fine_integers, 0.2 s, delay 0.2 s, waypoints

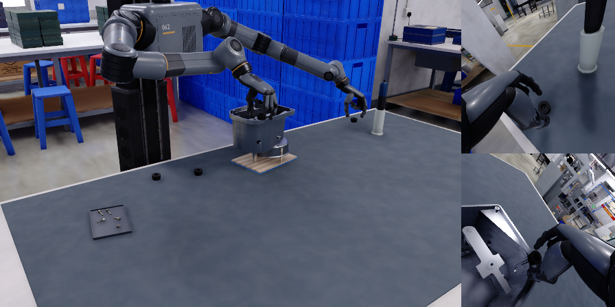R 528 -58 205, 5 -7 -100, 98 21 3, 26, tips 17 17 123, 26 76 125, 6 44 75, -13 40 67. L 560 657 34, 11 -21 -97, -78 -62 4, 29, tips 17 -15 123, 26 -77 124, 6 -44 75, -13 -40 67. Base. Camera 1235 -1138 613, -56 73 -39, 79 61 0
52802,-5837,20476,19239,23786,-356,2649,1666,1673,12322,2614,7566,12506,560,4377,7496,-1310,4024,6680,55980,65705,3410,26915,-12939,2912,2903,1722,-1499,12340,2633,-7747,12446,560,-4357,7460,-1311,-4031,6656,0,0,0

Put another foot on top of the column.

52823,-5855,20369,19240,23787,-358,2660,1681,1625,12324,2633,7559,12505,560,4427,7495,-1317,4026,6650,55972,65578,2184,26881,-12921,2996,2876,1730,-1501,12341,2625,-7762,12447,560,-4382,7435,-1325,-4022,6627,-3,1,-2
